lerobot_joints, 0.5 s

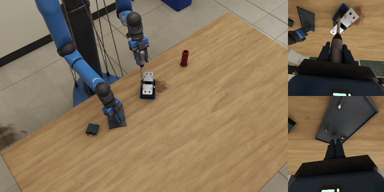R joints -2 4 84 5 -69 -14, 534 -185 31, 33 9 -94, -26 97 0, 7. L joints -26 -3 131 -5 -101 9, 443 60 250, 45 -13 -89, 26 96 -1, 39. Torso joints 742. Base. Camera 1242 -577 1359, -45 37 -81, 64 77 -1
{"right_j1.pos": -1.7, "right_j2.pos": 4.1, "right_j3.pos": 84.2, "right_j4.pos": 4.9, "right_j5.pos": -68.9, "right_j6.pos": -14.2, "right_grip.pos": 7, "left_j1.pos": -25.7, "left_j2.pos": -2.9, "left_j3.pos": 130.8, "left_j4.pos": -4.6, "left_j5.pos": -100.6, "left_j6.pos": 8.8, "left_grip.pos": 41, "t1.pos": 742.3, "forward.pos": 0.0, "left.pos": 0.0, "turn_left.pos": 0.0}

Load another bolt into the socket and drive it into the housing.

{"right_j1.pos": -0.5, "right_j2.pos": 0.7, "right_j3.pos": 85.5, "right_j4.pos": 7.1, "right_j5.pos": -62.4, "right_j6.pos": -17.2, "right_grip.pos": 9, "left_j1.pos": -25.5, "left_j2.pos": -3.1, "left_j3.pos": 130.5, "left_j4.pos": -4.5, "left_j5.pos": -100.0, "left_j6.pos": 8.7, "left_grip.pos": 1, "t1.pos": 742.4, "forward.pos": 0.0, "left.pos": -0.1, "turn_left.pos": 0.0}
